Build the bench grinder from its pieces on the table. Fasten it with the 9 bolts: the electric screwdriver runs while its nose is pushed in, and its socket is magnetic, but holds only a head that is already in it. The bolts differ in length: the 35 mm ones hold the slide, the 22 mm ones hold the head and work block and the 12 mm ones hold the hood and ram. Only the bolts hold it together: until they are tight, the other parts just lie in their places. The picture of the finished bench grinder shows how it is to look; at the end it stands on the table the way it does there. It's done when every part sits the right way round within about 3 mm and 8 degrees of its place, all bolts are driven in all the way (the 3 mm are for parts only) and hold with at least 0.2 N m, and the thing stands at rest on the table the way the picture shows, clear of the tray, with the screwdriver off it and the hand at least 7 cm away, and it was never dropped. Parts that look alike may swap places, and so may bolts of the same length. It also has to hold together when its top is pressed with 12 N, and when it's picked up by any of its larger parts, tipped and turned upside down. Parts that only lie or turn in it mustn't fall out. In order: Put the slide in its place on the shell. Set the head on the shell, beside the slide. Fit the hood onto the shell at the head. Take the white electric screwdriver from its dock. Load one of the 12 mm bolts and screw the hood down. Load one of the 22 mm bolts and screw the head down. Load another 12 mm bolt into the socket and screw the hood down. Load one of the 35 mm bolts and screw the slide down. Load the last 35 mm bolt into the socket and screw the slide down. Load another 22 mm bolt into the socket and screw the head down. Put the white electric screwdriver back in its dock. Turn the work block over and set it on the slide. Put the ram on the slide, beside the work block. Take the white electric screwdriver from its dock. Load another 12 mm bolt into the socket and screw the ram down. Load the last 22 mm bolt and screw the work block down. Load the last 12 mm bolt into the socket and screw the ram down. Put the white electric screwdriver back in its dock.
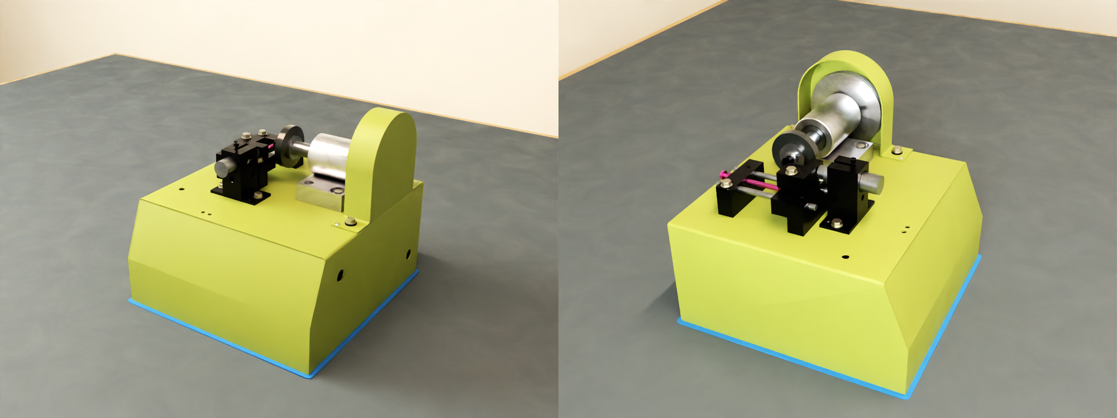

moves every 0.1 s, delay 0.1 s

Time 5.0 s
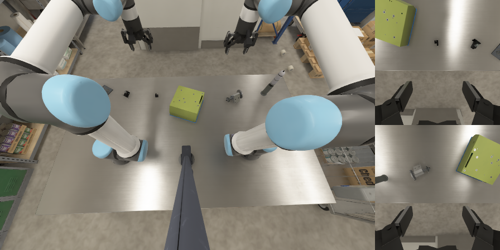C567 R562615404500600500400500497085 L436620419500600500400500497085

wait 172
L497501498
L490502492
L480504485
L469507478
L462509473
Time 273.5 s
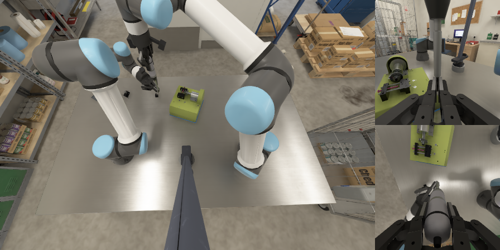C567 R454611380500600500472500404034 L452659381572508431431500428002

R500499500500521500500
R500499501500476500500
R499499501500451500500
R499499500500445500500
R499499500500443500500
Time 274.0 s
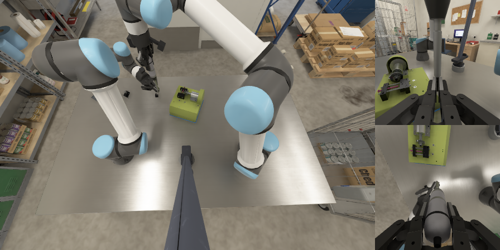C567 R454611380500600500488500401034 L452659381572508431431500427003

R499500500500445500500
R500500500500465500500
R501500500500491501500
R501499500500503501500
hold
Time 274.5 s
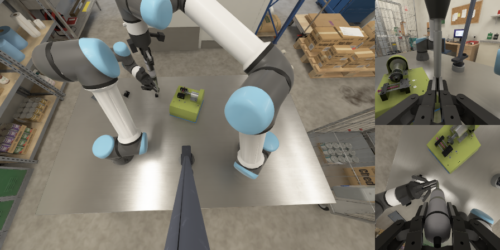C567 R454612380500600500547500412034 L452659381572508431431500428003

hold
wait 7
L500500500500500500514
L500500500500500500511
hold
R500499500
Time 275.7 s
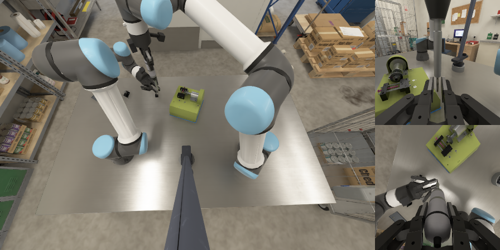C567 R454612380500600500546500411034 L452659381572508431431500428021

hold
hold
hold
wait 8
R500499499
R503498497
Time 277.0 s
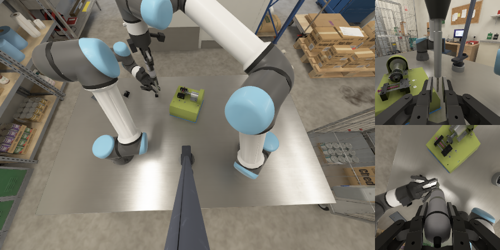C567 R454612380500600500545500411034 L452659381572508431431500428017

R507495495
R516491493500499500500
R526489494500498499500
R539489500500498500500
R548491506500497500500
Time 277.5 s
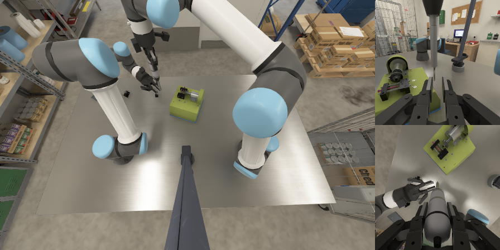C567 R463608377500600500547500412034 L452659381572508431431500428017

R551494508500497500500
R552499509500497499500
R546510508500497499500
R535521507
R521527504
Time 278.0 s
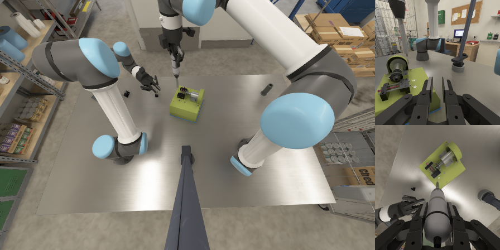C567 R487609381499600499552500414034 L452659381572508431431500427017

R509527502
R502523501501499500500
R500517500
R500508500500500500500
hold
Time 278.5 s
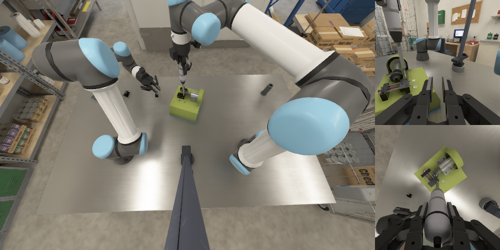C567 R493623382500600500553500415034 L452659381572508431431500428017

hold
hold
hold
hold
hold
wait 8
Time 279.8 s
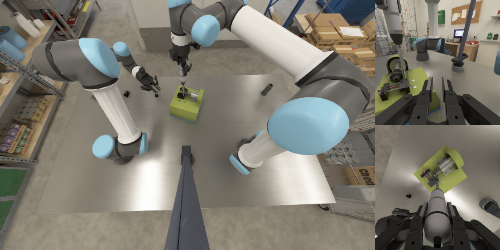C567 R493623382500600500553500415034 L452659381572508431431500428017

hold
hold
hold
hold
hold
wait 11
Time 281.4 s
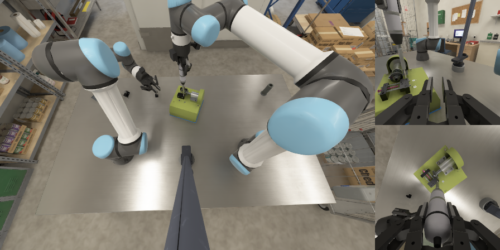C567 R493623382500600500553500415034 L452659381572508431431500428017

hold
hold
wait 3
R499500500
hold
R500501500
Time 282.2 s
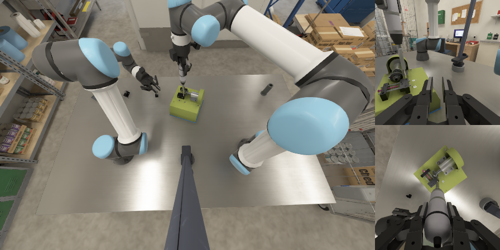C567 R493623382500600500553500415034 L452659381572508431431500428017

R500501500
R500501500
R500501499
R500502499
R500503500
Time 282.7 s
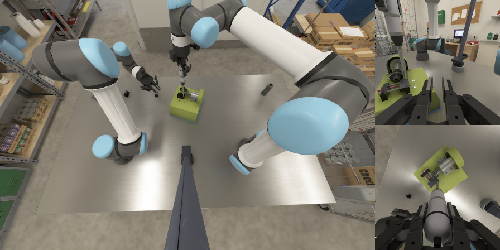C567 R493624382500600500553500415034 L452659381572508431431500428017

R500504500
R500504500
R500504500
R500504500
R500505500
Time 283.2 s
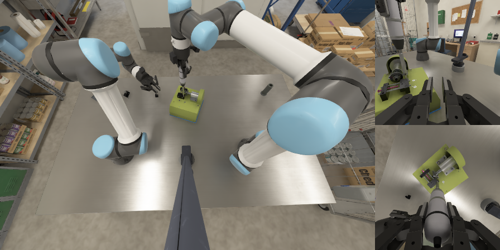C567 R493627382500600500553500415034 L452659381572508431431500428017

R500505500
R500504500
R500503500
R500504500
R500505500
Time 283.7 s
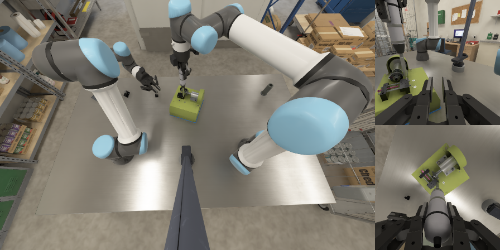C567 R493630382500600500553500415034 L452659381572508431431500428017

R500505500
R500504500
R500499500
hold
hold
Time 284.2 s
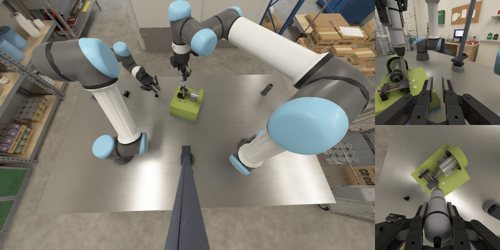C567 R493632382500600500553500415034 L452659381572508431431500428017

hold
hold
hold
R500499500
R500502500
R500504500
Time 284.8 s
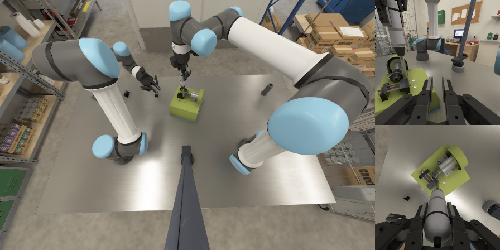C567 R493632382500600500553500415034 L452659381572508431431500428017

R500506500
hold
hold
hold
R500504500
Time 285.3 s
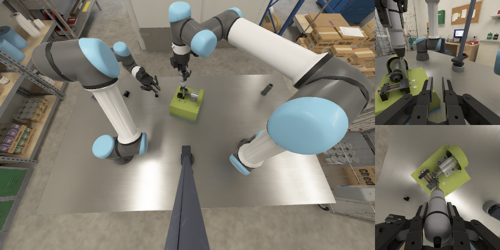C567 R493633382500600500553500415034 L452659381572508431431500428017

R500505500
hold
hold
R500504499
R500505499
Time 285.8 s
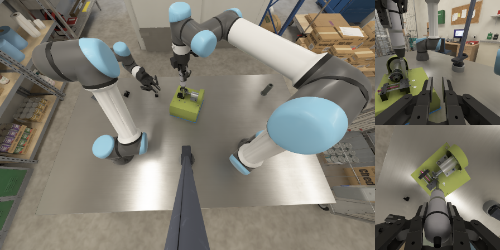C567 R493633382500600500553500415034 L452659381572508431431500428017

hold
hold
hold
R500505500
hold
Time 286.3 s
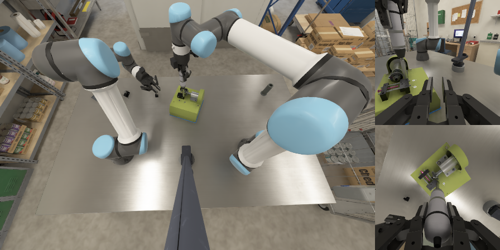C567 R493633382500600500553500415034 L452659381572508431431500428017

hold
R500505500
hold
hold
hold
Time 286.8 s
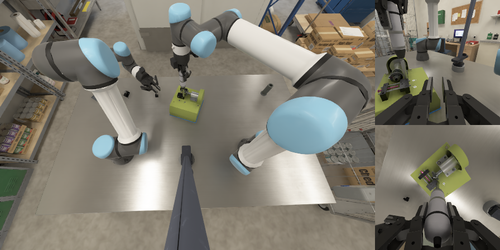C567 R493634382500600500553500415034 L452659381572508431431500428017

R500505499
hold
hold
hold
hold
